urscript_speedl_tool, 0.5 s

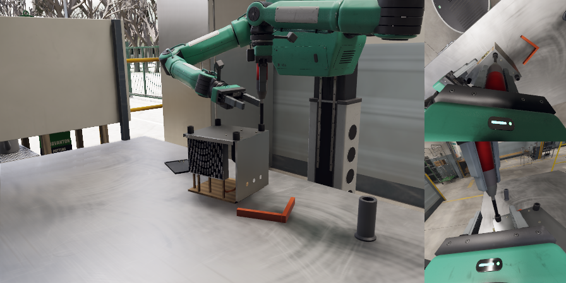R 112 172 1194, 65 24 -72, -74 0 -67, 64. L 147 117 1157, 0 100 0, -4 0 -100, 34. Camera 438, -1 24 97, 100 3 0

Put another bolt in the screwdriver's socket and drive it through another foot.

speedl(in_tool([-0.007, -0.001, 0.002, 0.00, 0.00, 0.00]), a=5) # right
rq_move(106) # right
speedl(in_tool([0.000, 0.001, 0.008, 0.00, 0.00, 0.00]), a=5) # left
rq_move(199) # left
